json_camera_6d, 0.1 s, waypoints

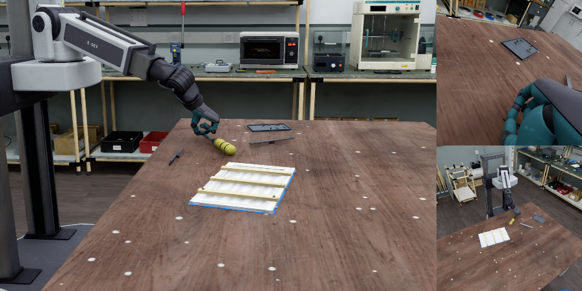R -50 -28 1624, -14 91 39, 90 -5 44, 0, tips 18 44 102, 21 54 103, 7 32 70, -8 29 65, -17 31 57. Base. Camera 1165, 0 -97 -26
{"arm": {"position": [-0.050, -0.028, 1.624], "rotation": [-0.420, -0.411, 0.809, 0.897, -0.053, 0.439], "gripper": 0.000, "thumb": [0.018, 0.044, 0.102], "index": [0.021, 0.054, 0.103], "middle": [0.007, 0.032, 0.070], "ring": [-0.008, 0.029, 0.065], "little": [-0.017, 0.031, 0.057]}, "base": [0.000, 0.000, 0.000]}

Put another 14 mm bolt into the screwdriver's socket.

{"arm": {"position": [-0.049, -0.026, 1.624], "rotation": [-0.444, -0.401, 0.801, 0.896, -0.183, 0.405], "gripper": 0.001, "thumb": [0.018, 0.048, 0.100], "index": [0.021, 0.048, 0.099], "middle": [0.007, 0.032, 0.071], "ring": [-0.008, 0.030, 0.064], "little": [-0.017, 0.031, 0.058]}, "base": [0.000, 0.000, 0.000]}
